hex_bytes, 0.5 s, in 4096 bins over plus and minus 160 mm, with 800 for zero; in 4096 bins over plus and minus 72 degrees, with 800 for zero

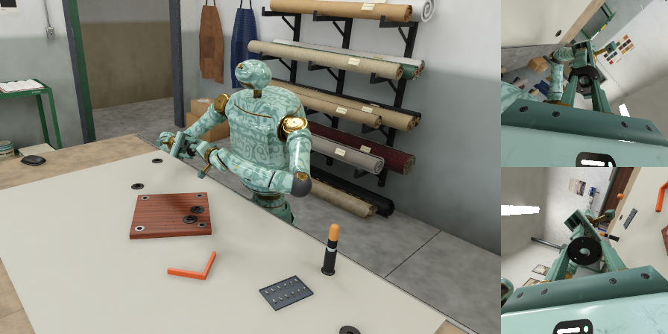R -217 592 1450, 65 -15 -75, -29 86 -42, 59. L -204 588 1435, -61 14 78, -51 -82 -25, 27. Base. Camera 863, 2 42 91, 100 -4 0

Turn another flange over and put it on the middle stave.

801806801800804802544800800800800800800FF2800800800
